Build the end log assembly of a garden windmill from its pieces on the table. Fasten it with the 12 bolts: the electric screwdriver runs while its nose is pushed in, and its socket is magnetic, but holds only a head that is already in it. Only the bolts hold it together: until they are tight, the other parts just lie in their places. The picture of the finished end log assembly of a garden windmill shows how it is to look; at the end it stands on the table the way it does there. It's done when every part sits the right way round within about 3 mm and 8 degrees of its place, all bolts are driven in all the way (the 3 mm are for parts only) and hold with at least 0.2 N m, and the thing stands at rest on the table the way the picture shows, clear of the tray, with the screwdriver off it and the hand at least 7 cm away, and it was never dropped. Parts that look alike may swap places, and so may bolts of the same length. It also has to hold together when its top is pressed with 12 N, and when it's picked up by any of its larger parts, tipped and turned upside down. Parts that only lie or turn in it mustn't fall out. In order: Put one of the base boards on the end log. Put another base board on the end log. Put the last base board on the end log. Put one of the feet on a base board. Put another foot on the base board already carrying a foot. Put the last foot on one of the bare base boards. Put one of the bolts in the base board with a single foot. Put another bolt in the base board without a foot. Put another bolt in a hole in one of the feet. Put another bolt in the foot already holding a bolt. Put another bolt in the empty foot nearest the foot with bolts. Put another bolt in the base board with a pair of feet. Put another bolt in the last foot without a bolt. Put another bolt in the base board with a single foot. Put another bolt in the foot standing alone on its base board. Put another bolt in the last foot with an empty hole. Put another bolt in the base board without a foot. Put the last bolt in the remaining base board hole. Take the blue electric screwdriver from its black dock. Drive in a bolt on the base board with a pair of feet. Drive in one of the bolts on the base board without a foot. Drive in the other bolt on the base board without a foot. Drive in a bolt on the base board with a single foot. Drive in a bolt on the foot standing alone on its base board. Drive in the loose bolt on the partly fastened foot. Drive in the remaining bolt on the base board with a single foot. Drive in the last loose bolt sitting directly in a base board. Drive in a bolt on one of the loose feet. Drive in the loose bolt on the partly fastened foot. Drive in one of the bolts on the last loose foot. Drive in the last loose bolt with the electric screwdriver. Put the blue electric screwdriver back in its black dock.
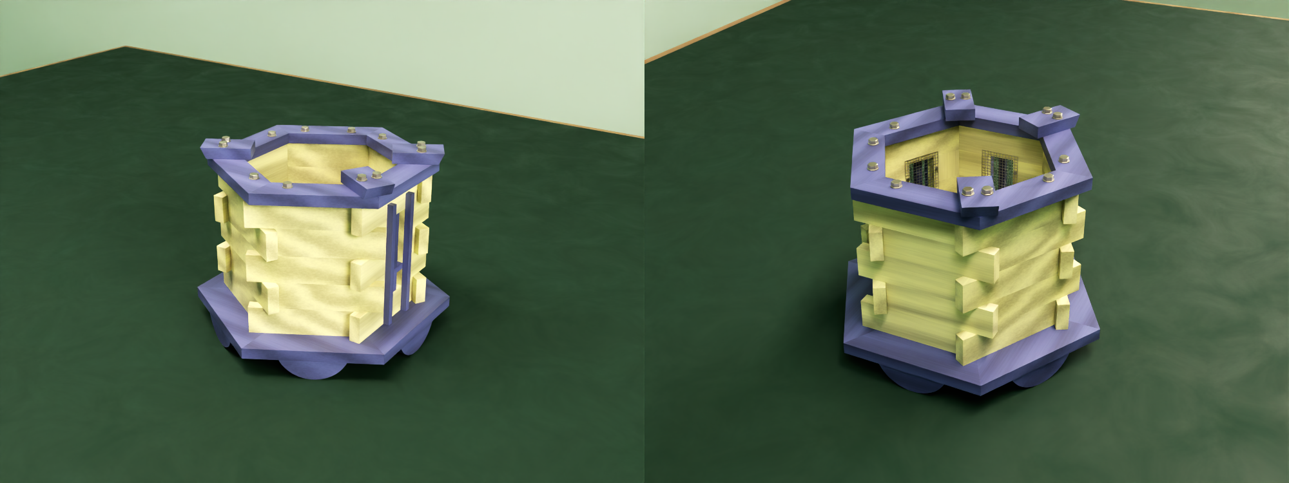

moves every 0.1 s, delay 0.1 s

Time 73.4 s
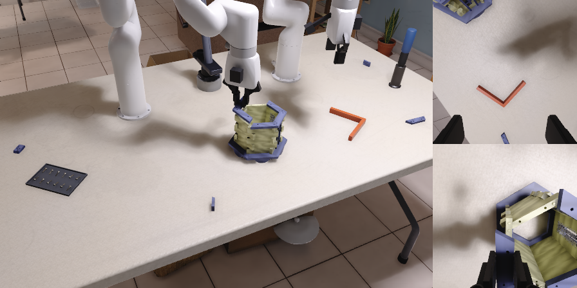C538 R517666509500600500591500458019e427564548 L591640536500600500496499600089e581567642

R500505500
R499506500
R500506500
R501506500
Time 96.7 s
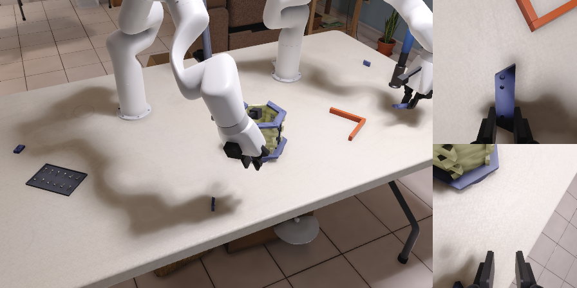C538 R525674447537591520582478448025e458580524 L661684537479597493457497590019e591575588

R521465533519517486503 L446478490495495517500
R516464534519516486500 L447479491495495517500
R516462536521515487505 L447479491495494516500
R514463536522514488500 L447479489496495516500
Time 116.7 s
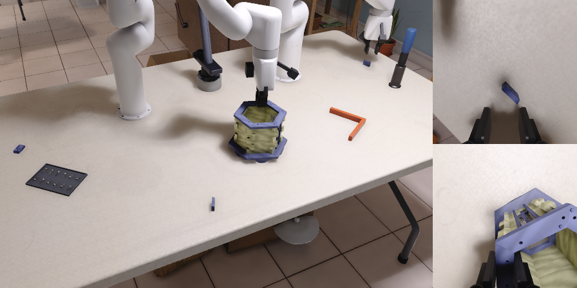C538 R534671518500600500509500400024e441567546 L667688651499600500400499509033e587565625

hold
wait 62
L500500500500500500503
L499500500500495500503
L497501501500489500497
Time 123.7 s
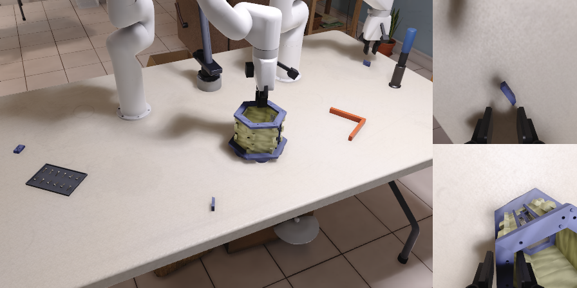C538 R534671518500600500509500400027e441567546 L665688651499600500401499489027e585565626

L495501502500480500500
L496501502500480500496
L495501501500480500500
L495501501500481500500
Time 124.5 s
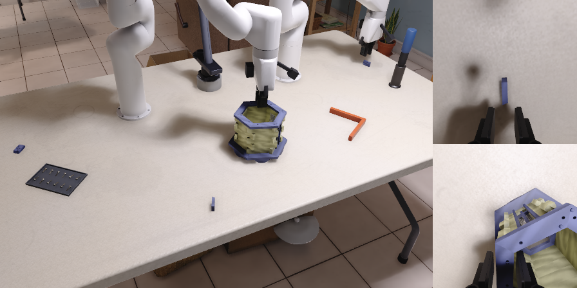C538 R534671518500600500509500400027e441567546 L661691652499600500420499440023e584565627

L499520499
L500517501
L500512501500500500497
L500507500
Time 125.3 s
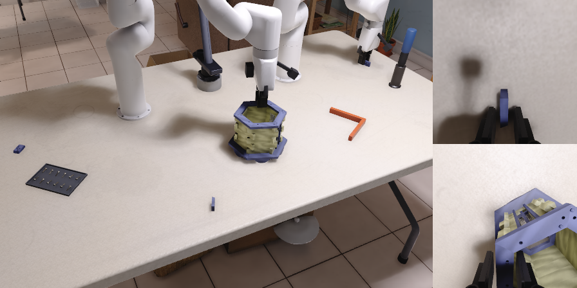C538 R534671518500600500509500400027e441567546 L661700652499600500422499438021e596568618

hold
L500500500500500500500
hold
hold
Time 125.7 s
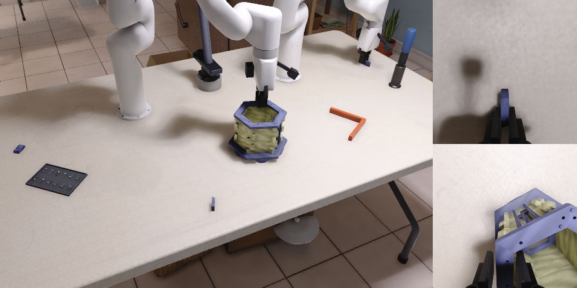C538 R534671518500600500509500400027e441567546 L661700652499600500422499438008e595568618

hold
hold
hold
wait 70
R500491500 L500492500
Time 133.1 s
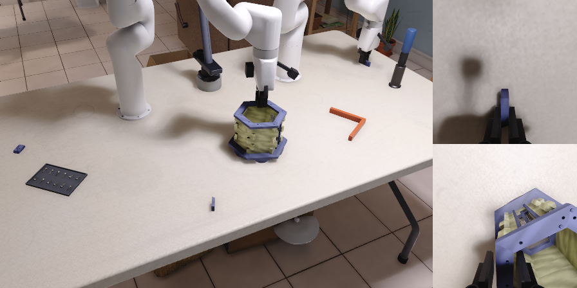C538 R534671518500600500509500400027e441567546 L661700652499600500421499438008e596568618

R500480500 L500481499
R501469499500504500500 L496474494500497502500
R498468499500511500505 L487476486499493505500
R498464498500519500500 L478479476499486508500
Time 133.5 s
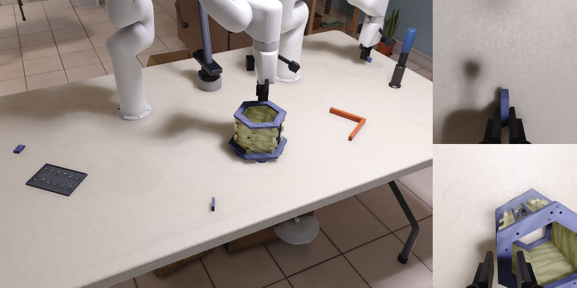C538 R534664518500600500507500400027e439566547 L661694651499600500422499437008e587565624

R497462497500524500500 L471482468499481511500
R496462497501528501500 L468483462500479513500
R497460497500529500500 L466483461499478514500
R498459497500529500500 L465484461499478514500
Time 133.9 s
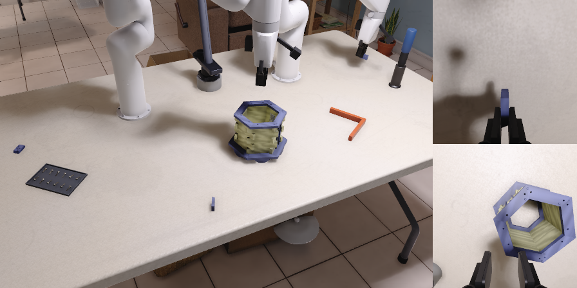C538 R533649517500600500475500403032e434565550 L650686639486599497441490420008e571565638

R498460497500529501500 L464483461499477514500
R498461497500528501500 L464483461500478514500
R498461498500528500500 L465484460500479514500
R498460498500528500500 L465483459502479515500
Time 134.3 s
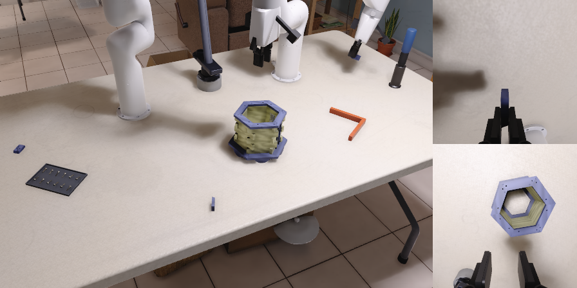C538 R532632516500600500438500421032e431564551 L636679624471595490471482406008e562567642

R498462498501527501500 L465481459503479516500
R498468497501523501500 L464481458504479516500
R499477497500517500500 L464483460504480516500
R499488498500510500500 L464483460505481517500
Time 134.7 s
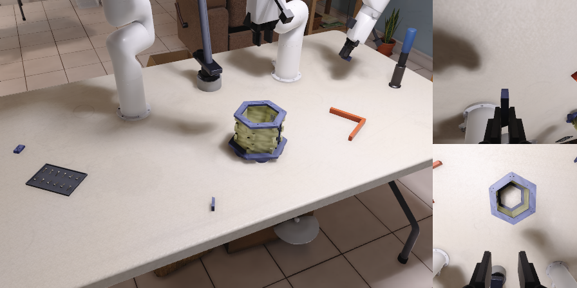C538 R531616515501600500413501450032e431564551 L622672607456589484504484401008e557568644

R500495500 L464482460505481517500
L465481458506481518500
L466481458506481517500
L464481457507482518500
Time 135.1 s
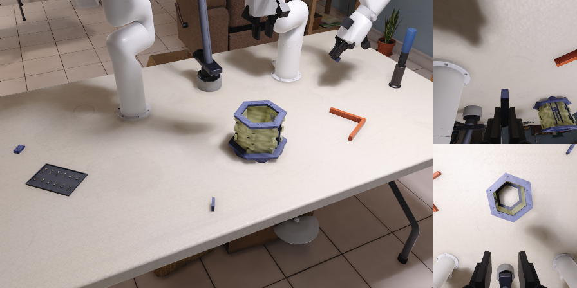C538 R531613515501600500409501458032e432564551 L608665591443579477533497406008e556569645

L465482458508483518500
L465483459509485518500e508498498
L465483458510485519500
L465482459511485519500
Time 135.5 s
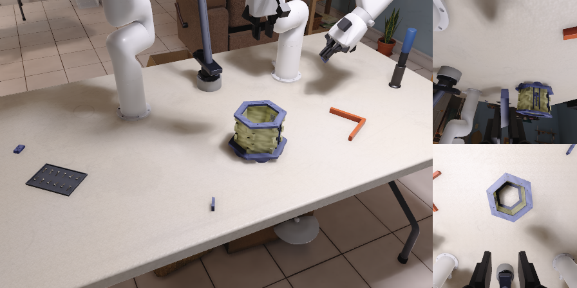C538 R531613515501600500409501458032e432564551 L594658574431567472552519417008e557568644

L465482460511486519500
L464481460511487520500
L464482461512487520500
L465482460513487520500
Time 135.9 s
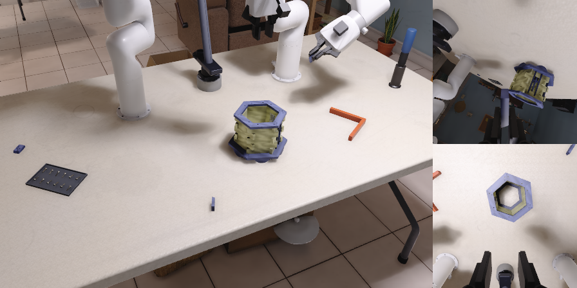C538 R531613515501600500409501458032e432564551 L580650558421553468558546433008e560567642

L468482460512488519500
L467482460513490520500
L466482459514491520500
L466483459514492520500
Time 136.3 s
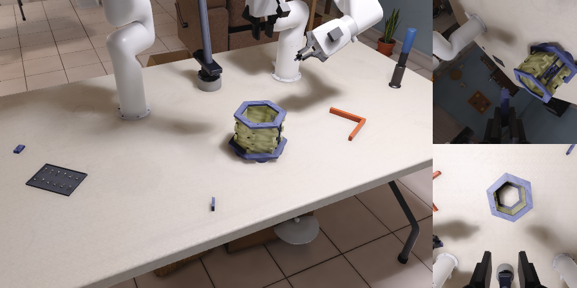C538 R531613515501600500409501458032e432564551 L566643542414537464551572453008e563566638

L465483459514493521500
L466482460515494521500
L466482459515494521500
L467482460514494520500
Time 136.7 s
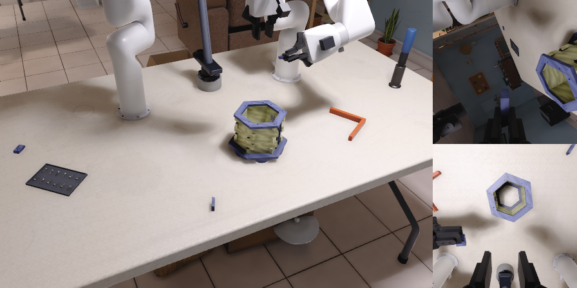C538 R531613515501600500409501458032e432564551 L552636526409520463531592475008e569564629

L467484461514495520500
L474486468512495517500
L479490475510496513500
L488494485505497508500
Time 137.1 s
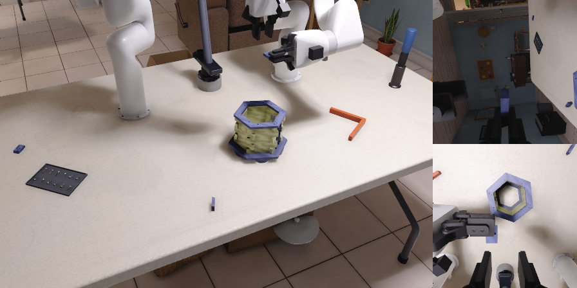C538 R531613515501600500409501458032e432564551 L539629512408504460507600495008e572564619

L494498493
hold
hold
hold
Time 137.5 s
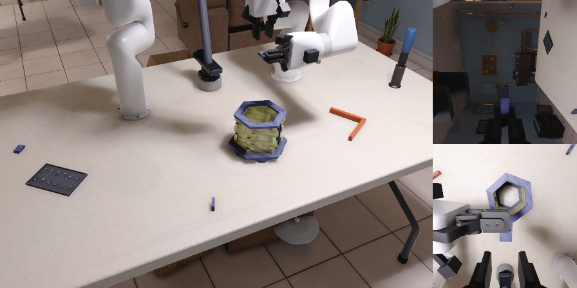C538 R531613515501600500409501458032e432564551 L536628508409500458500600499008e572564617

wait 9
R500502500
R499511498
R499520497500501501500
R499523498
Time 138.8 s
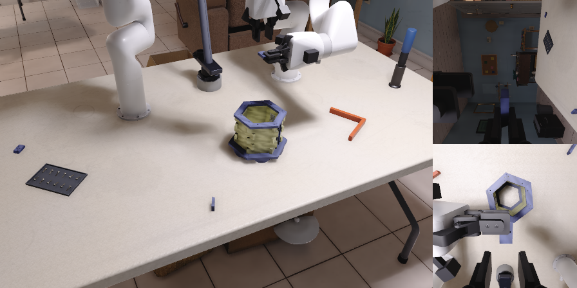C538 R531616515501600500409501458032e432564551 L536628508409500458500600499008e572564616

R500519500
R500514501
R500510500
R501507500
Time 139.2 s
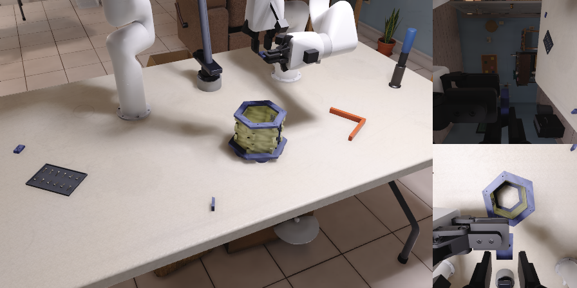C538 R531624514500600500409500459032e431564551 L536628508409500458500600499008e572564617

R501504499
hold
R500501500
R500500500500500500480
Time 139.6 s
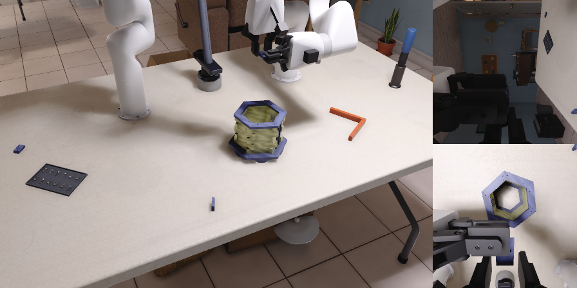C538 R531625514500600500409500459032e431564551 L536628508409500458500600499008e572564617

hold
hold
hold
hold
hold
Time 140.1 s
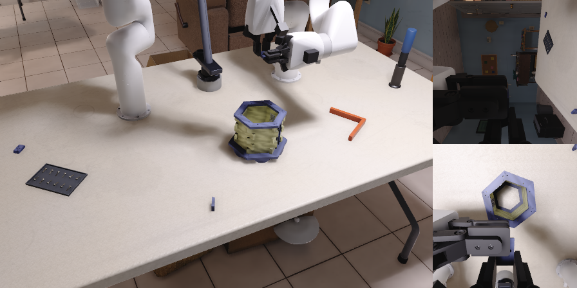C538 R531625514500600500409500458020e431564551 L536628508409500458500600499008e572564617

hold
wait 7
L500500500501500500514
L500500500501500500512
L500500500500500500500
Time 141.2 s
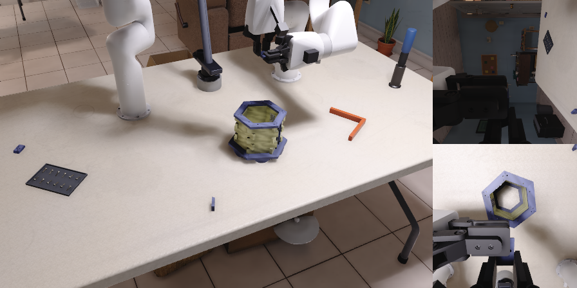C538 R531625514500600500409500458020e431564551 L536628508409500458500600500008e572564617

hold
hold
L505500503
L512500506
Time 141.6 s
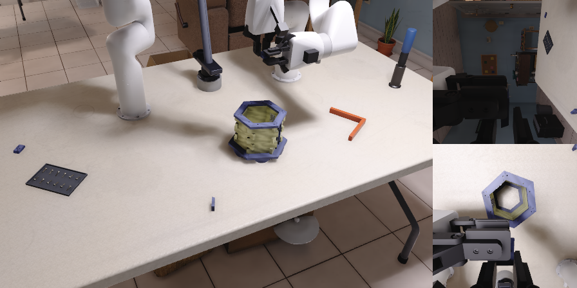C538 R531625514500600500409500458020e431564551 L536628508409500458500600500020e572564617

L520500508
L522501510
L521501510
L517500508
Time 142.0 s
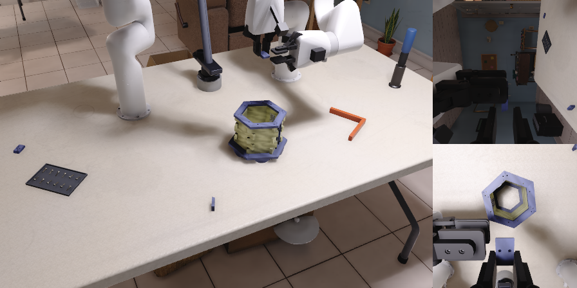C538 R531625514500600500409500458020e431564551 L543628511409500458500600500020e573564618

L511500505
hold
hold
hold
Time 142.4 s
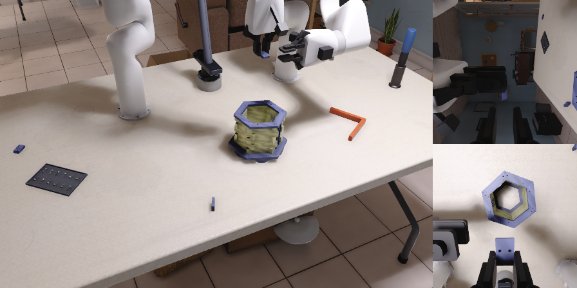C538 R531625514500600500409500458020e431564551 L548628513409500458500600500020e573564619

hold
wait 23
R502498495500499500500 L500498502497500498500
R505495485500498500500 L499494505493501494500
R510493472500498500500 L499489508488502489500
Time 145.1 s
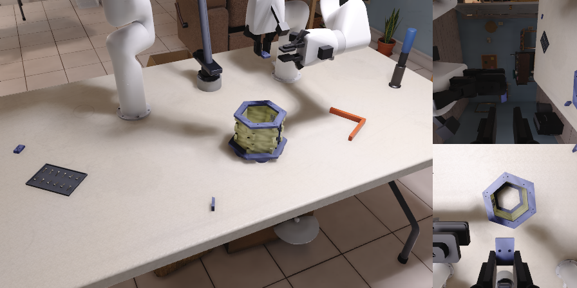C538 R532625513500600500410500457020e432564551 L548627514409500458502600497020e573564619

R515495462500497500500 L499486512483503485500
R515506463500495500500 L499486514480503483500
R511523470500495500500 L499486515479504481500
R507538481500495500500 L499485515479504481500
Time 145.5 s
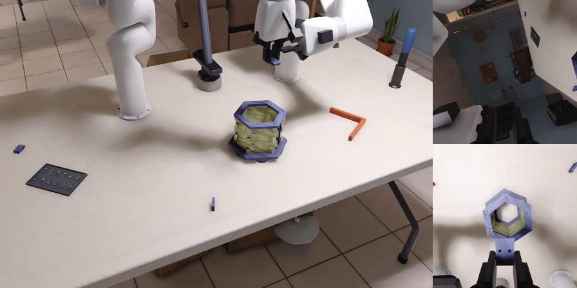C538 R537625499500600500412500453020e440567544 L547622519409510460523593472020e569564628

R505547489500495500500 L500484515479504481500
R503549492500495499500 L500485515479505482500
R502550493500495499500 L499484515479506482500
R502546494500496499500 L499484514480507482500
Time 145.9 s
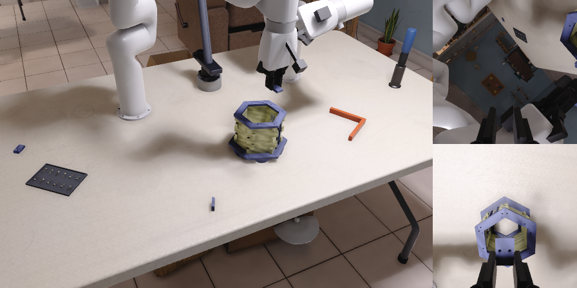C538 R539644494499600501416500446020e444568540 L547616525411522461542572445020e563566640

R502541495500496500500 L499482514480508482500
R501532496 L499483513480509482500
R501526499 L499482514479510482500
R500518501 L499484515481510482500
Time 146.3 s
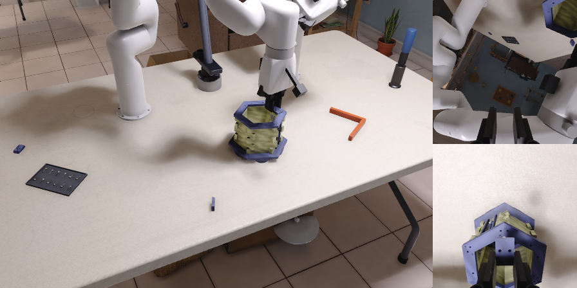C538 R540660492499600501418500443020e447570537 L547609531414534463549539422020e559570649

R500507501 L499486514481510483500
L500485514481511483500
L503487515481512482500
L506487515481513482500
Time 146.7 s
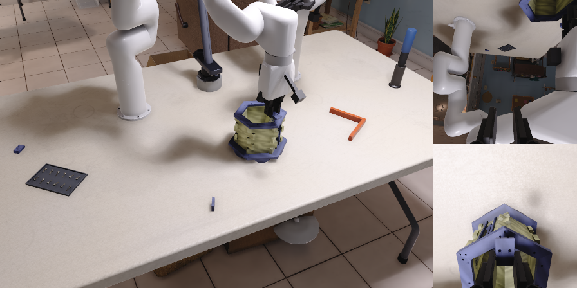C538 R540663492499600501418500443020e448571536 L547603537418545464542504409020e556573656

L508491514483514483500
L509493513484515484500
L512494513483516484500
L514496512483516484500
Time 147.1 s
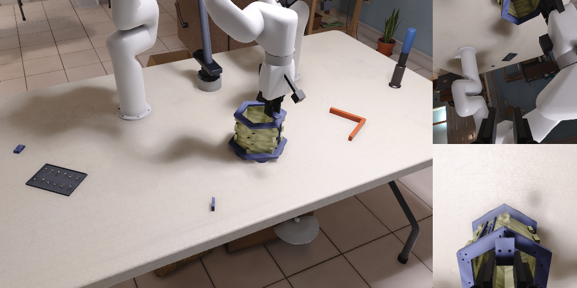C538 R540663492499600501418500443020e448571536 L550599542424556467520472406020e556575660

L515496512483517483500
L515495511484517483500
L514496511485517483500
L516497511484517484500
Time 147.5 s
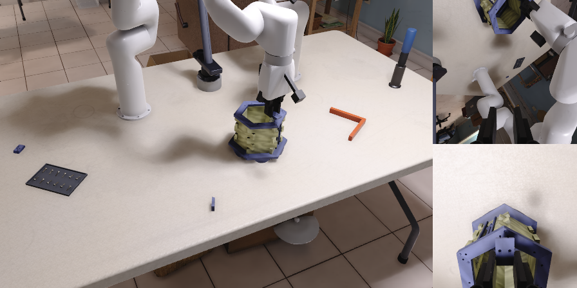C538 R540663492499600501418500443020e448571536 L556597547431565470489449415020e558576662

L517498511485518484500
L519499510486519484500
L519501509487520484500
L518506505488520485500
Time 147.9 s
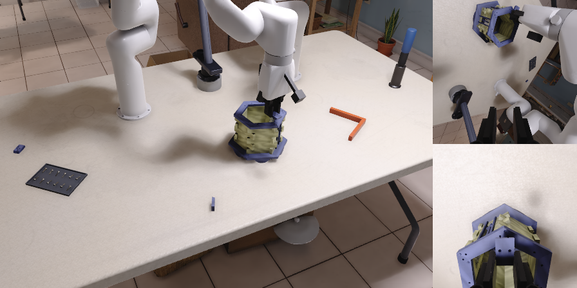C538 R540663492499600501418500443020e448571536 L564596552439574472456439434020e560577663

L515510501489522486500
L512515497490522486500
L511517494490522486500
L510518493490522486500
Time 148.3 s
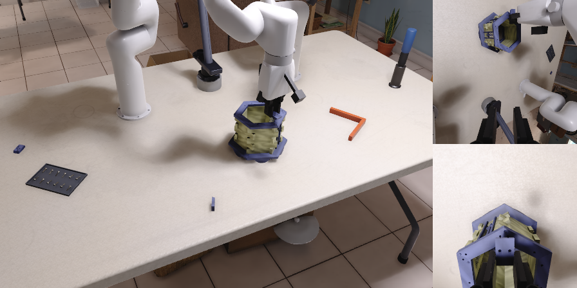C538 R540663492499600501418500443020e448571536 L570601552447582477427442463020e565575662

L510519492490523487500
L510518492491524487500
L510519493492524487500
L510519492493524488500
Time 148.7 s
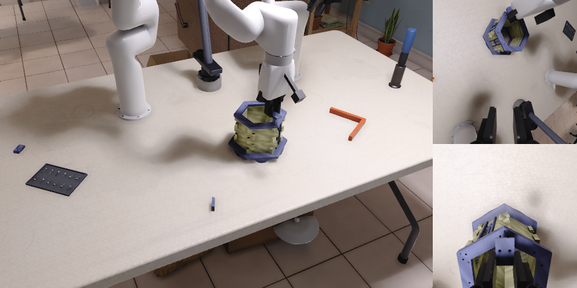C538 R540663492499600501418500443020e448571536 L574609548456588483411455498020e569574660

L511518492493525488500
L510519492494525488500
L510518492494525488500
L510520492495525489500
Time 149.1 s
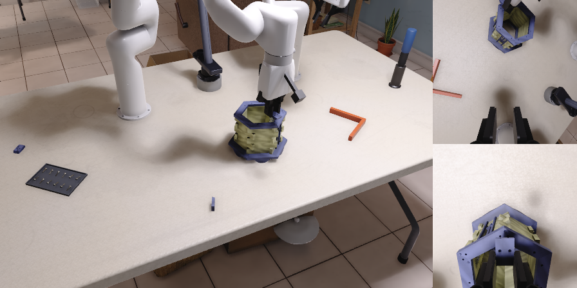C538 R540663492499600501418500443020e448571536 L578616545466593488411471534020e573571656

L510519492495525489500
L511519492495525490500
L510519491496526490500
L511519491498527490500
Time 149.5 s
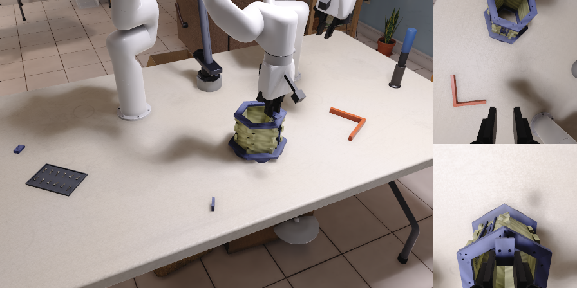C538 R540663492499600501418500443020e448571536 L583624542476597492426487566020e576570652

L509519492499527490500
L511519492499527491500
L511519493499526492500
L510519493500526492500
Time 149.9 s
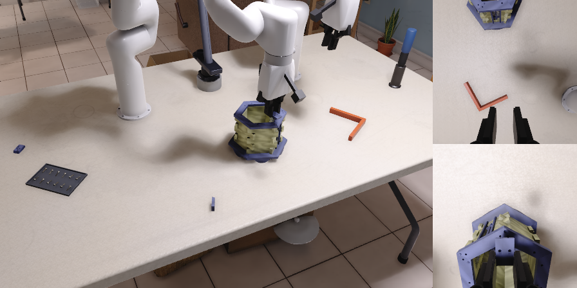C538 R540663492499600501418500443020e448571536 L587632539487599498456496590020e578568646

L509517493500525491500
L508514494500522492500
L506511495500517494500
L504507496499511496500
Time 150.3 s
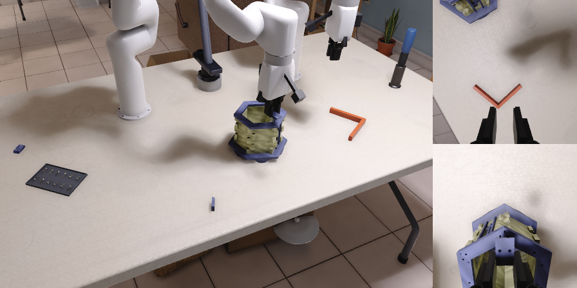C538 R540663492499600501418500443020e448571536 L591639536498600501489498599020e579566642

hold
hold
hold
hold
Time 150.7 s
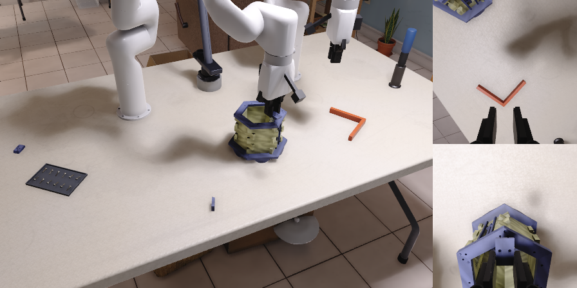C538 R540663492499600501418500443020e448571536 L591640535500600501496499600020e579566641

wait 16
R501502500
R501505500
R500506500499500500500
R500506500
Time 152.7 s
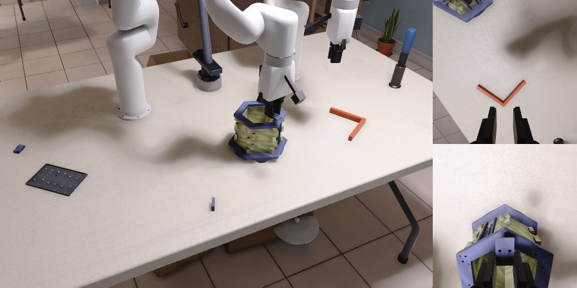C538 R540664492499600501418500443020e448571536 L591640535500600501495499600020e579566641

R500506501
R500507501
R500506500
R501505499
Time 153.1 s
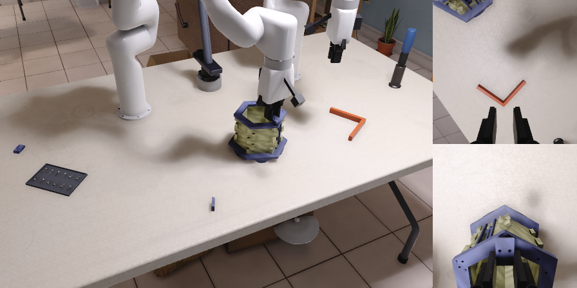C538 R540666492499600500418500443020e449571536 L591640535500600501495499600020e579566641

R500505500
R499504500
R500503500
R500503500
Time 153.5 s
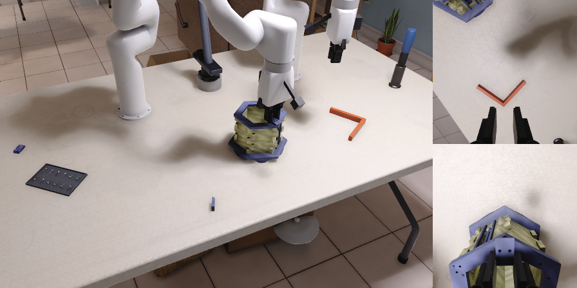C538 R540668492499600500418500443020e449571535 L591640535500600501495499600020e579566641

R500503500
R500499500
R500499500
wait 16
R500500500500499500500
R500501500
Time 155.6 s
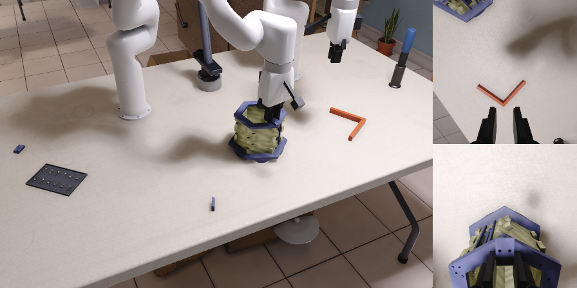C538 R540668492500600500418500443020e450571535 L591640535500600501495499600020e579566641

hold
R499502501
hold
hold
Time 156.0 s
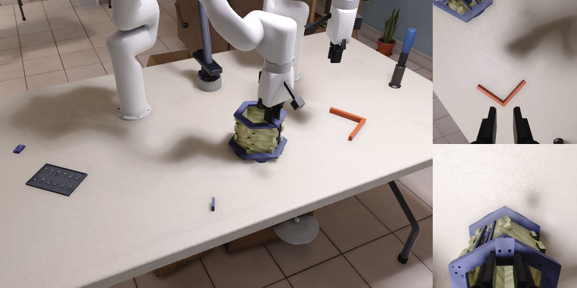C538 R540669492500600500418500442020e450571535 L591640535500600501495499600020e579566641

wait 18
R500501500500500500514
R500501500500500500507
hold
hold
R500500500
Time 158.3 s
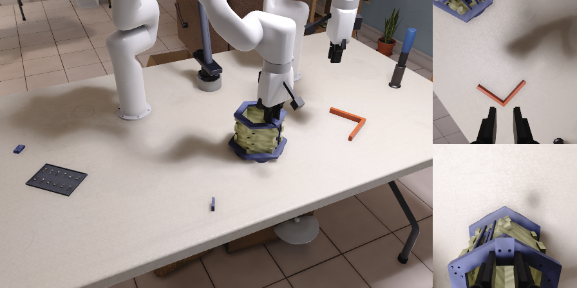C538 R540669492500600500418500442025e449571535 L591640535500600501495499600020e579566641

hold
hold
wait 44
R500495500
R501485500
